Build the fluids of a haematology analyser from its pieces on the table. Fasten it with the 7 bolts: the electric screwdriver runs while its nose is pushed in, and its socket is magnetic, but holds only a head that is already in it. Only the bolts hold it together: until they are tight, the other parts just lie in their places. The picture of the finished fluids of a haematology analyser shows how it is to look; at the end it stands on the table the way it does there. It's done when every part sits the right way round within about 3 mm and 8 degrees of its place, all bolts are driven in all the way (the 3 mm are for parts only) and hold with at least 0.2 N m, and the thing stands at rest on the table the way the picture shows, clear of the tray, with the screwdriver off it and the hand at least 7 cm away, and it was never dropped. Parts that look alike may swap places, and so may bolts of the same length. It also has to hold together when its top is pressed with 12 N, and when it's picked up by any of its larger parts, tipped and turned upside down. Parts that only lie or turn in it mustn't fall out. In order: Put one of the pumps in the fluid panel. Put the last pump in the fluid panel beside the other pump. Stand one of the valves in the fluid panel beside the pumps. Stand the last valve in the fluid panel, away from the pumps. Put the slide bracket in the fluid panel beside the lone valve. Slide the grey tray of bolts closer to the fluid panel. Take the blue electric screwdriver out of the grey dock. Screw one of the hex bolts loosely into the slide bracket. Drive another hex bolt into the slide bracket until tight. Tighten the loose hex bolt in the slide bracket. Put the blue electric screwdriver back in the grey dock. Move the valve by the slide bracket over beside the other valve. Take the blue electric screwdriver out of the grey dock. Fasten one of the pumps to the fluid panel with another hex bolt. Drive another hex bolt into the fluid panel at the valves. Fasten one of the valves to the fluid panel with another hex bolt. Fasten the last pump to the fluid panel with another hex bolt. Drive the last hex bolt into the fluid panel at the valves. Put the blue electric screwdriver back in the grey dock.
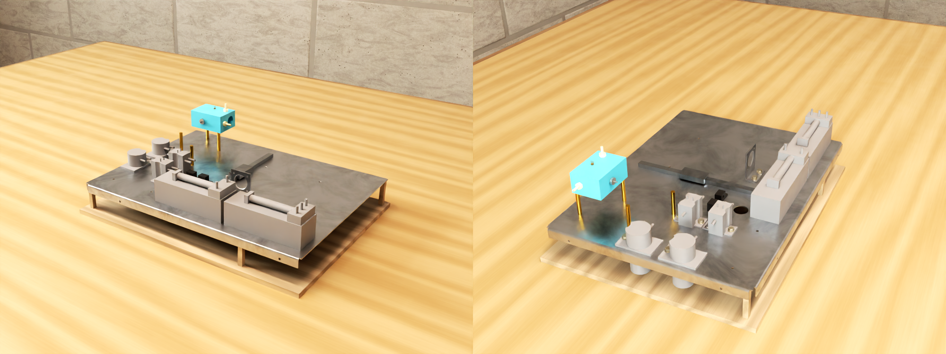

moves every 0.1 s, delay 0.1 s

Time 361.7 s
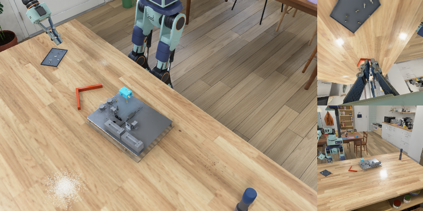C548 R371710540552574457563500577007e406619603

hold
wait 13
R500500500500500500505
R499501501502502500500
R498503502504504501514
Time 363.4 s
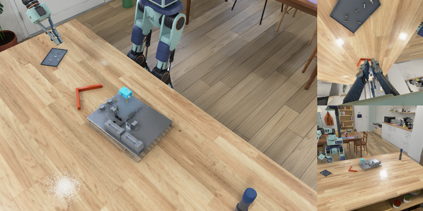C548 R371711540551575458564499577012e406618603

R496505504507506501500
R493506506511509502515
R490508508515513502500
R487510510517516503539
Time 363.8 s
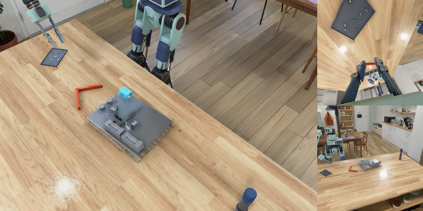C548 R368713543544582463574489566039e408615600

R486512511517518504500
R486512511517519506540
R487512512517520507526
R487511511516521507540
